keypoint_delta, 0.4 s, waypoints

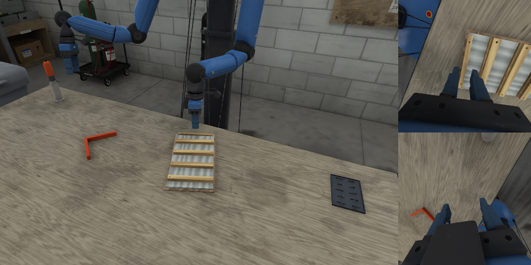R -602 470 1176, -1 98 -20, -4 20 98, 64. L -11 591 901, 0 100 0, -6 0 -100, 26. Base. Camera 665, 0 58 82, 100 -1 0

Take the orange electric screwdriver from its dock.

R445523560435510535414475536 L500500500 B500500500
